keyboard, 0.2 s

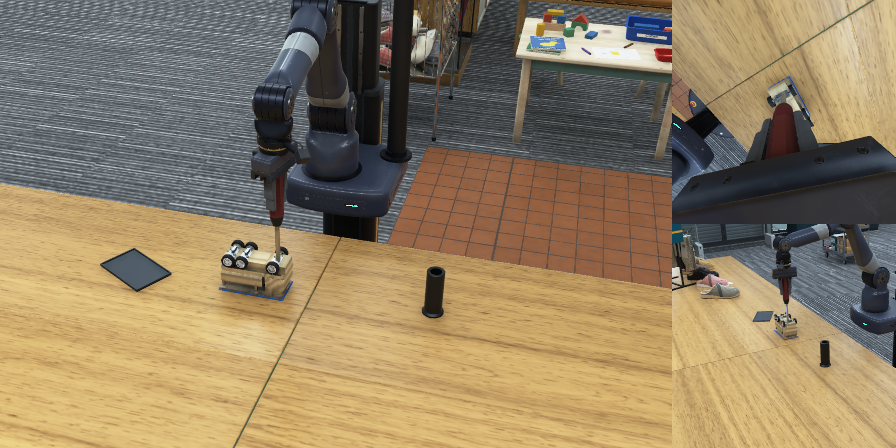R -118 882 1520, -1 100 1, -47 1 -88, 29. Base. Camera 1120, 0 53 85, 100 -1 0

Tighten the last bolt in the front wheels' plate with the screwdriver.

> d1 f4 x29
